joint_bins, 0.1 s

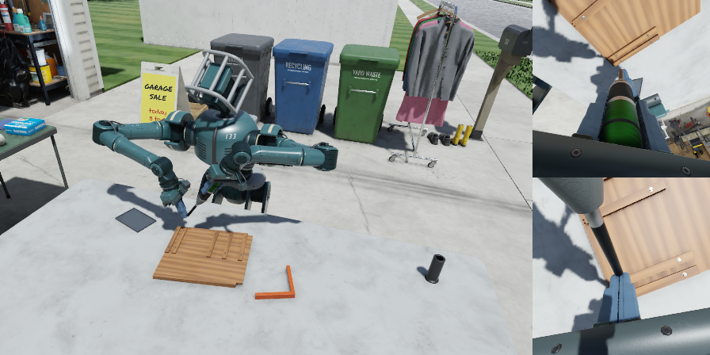R joints 106 35 -106 116 -77 58 -13, 386 -32 106, 0 35 -94, 100 0 0, 0. L joints 113 51 -94 116 -56 65 -65, 386 79 241, 0 -57 -82, 79 -50 35, 35. Torso joints 276. Base. Camera 1360 533 930, -83 -21 -51, -27 96 4

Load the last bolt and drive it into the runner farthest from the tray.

128 128 128 128 128 128 128 28 128 128 128 128 128 128 128 0 128 128 128 128
